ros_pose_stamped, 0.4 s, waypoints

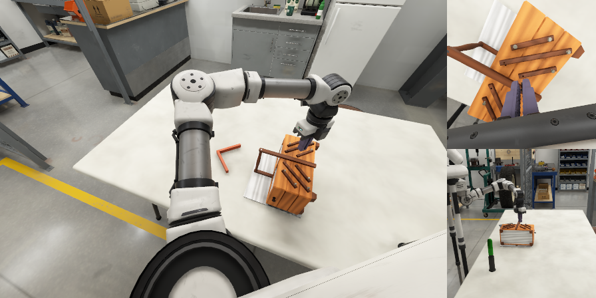R 559 -409 207, 0 0 -100, 11 -99 0, 6. Base. Head -16 49. Camera 245 -21 666, 63 -18 -76, -27 -96 0
pose: {position: {x: 0.5591, y: -0.4091, z: 0.2071}, orientation: {x: -0.998, y: -0.057, z: 0.001, w: 0.001}}
gripper: {position: 0.0060}
base: {forward: 0.0000, left: 0.0000, turn_left: 0.000}
head: {pan: -0.277, tilt: 0.857}

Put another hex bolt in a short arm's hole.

pose: {position: {x: 0.5584, y: -0.4118, z: 0.2017}, orientation: {x: -0.998, y: -0.062, z: 0.001, w: 0.001}}
gripper: {position: 0.0032}
base: {forward: -0.0001, left: -0.0001, turn_left: 0.000}
head: {pan: -0.276, tilt: 0.857}
